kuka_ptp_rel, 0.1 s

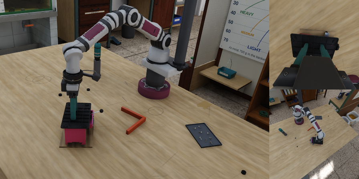R joints -6 54 61 -22 77 23, 525 56 108, 0 0 -100, -62 -79 0, 44. Camera 973 785 699, -63 -60 -49, -72 68 9

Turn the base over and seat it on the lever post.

PTP_REL {A1 -0.05, A2 0.22, A3 -0.38, A4 -0.07, A5 0.20, A6 -0.02}
GRIP(34.2)
